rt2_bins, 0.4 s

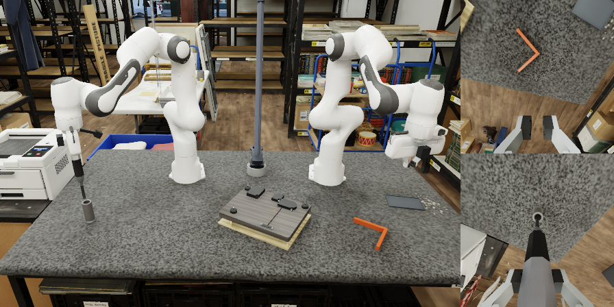R 435 -720 311, 2 -4 -100, 87 50 0, 33. L 517 503 331, 0 0 -100, -26 97 0, 13. Camera 1585 -92 879, -90 -3 -44, -3 100 0

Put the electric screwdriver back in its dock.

0 128 129 122 128 128 126 184 128 128 128 128 128 128 212
